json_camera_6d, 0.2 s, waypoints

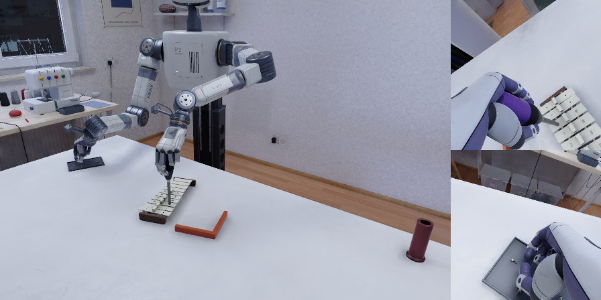R -660 54 1437, -26 95 18, -61 -30 73, 0, tips 17 36 106, 19 58 108, 6 44 74, -10 41 66, -22 39 60. L -187 62 1041, -1 92 38, 36 -35 86, 27, tips 15 -22 124, 24 -65 125, 7 -64 125, -10 -44 56, -22 -42 51. Base. Camera 617, 1 -93 -38
{"right": {"position": [-0.660, 0.054, 1.437], "rotation": [-0.748, -0.078, -0.659, -0.611, -0.305, 0.730], "gripper": 0.000, "thumb": [0.017, 0.036, 0.106], "index": [0.019, 0.058, 0.108], "middle": [0.006, 0.044, 0.074], "ring": [-0.010, 0.041, 0.066], "little": [-0.022, 0.039, 0.060]}, "left": {"position": [-0.187, 0.062, 1.041], "rotation": [-0.933, -0.143, 0.329, 0.359, -0.355, 0.863], "gripper": 0.027, "thumb": [0.015, -0.022, 0.124], "index": [0.024, -0.065, 0.125], "middle": [0.007, -0.064, 0.125], "ring": [-0.010, -0.044, 0.056], "little": [-0.022, -0.042, 0.051]}, "base": [0.000, 0.000, 0.000]}

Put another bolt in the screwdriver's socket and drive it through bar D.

{"right": {"position": [-0.660, 0.055, 1.437], "rotation": [-0.748, -0.077, -0.659, -0.611, -0.305, 0.730], "gripper": 0.000, "thumb": [0.017, 0.036, 0.106], "index": [0.019, 0.058, 0.108], "middle": [0.006, 0.044, 0.074], "ring": [-0.010, 0.041, 0.066], "little": [-0.022, 0.039, 0.059]}, "left": {"position": [-0.186, 0.065, 1.044], "rotation": [-0.936, -0.146, 0.319, 0.351, -0.361, 0.864], "gripper": 0.012, "thumb": [0.016, -0.057, 0.111], "index": [0.021, -0.049, 0.120], "middle": [0.006, -0.051, 0.120], "ring": [-0.010, -0.044, 0.056], "little": [-0.021, -0.042, 0.051]}, "base": [0.000, 0.000, 0.000]}
